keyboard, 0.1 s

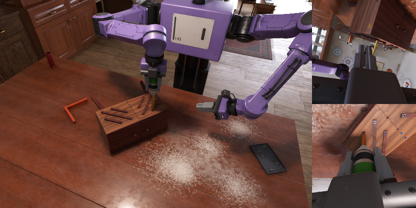R 3 501 628, 0 100 0, -99 0 12, 37. L 206 583 599, -79 44 43, -42 13 -90, 2. Base. Camera 785, 2 69 73, 100 -3 0

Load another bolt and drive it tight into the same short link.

R> x10 L> a14 r5 w7 j3 x2
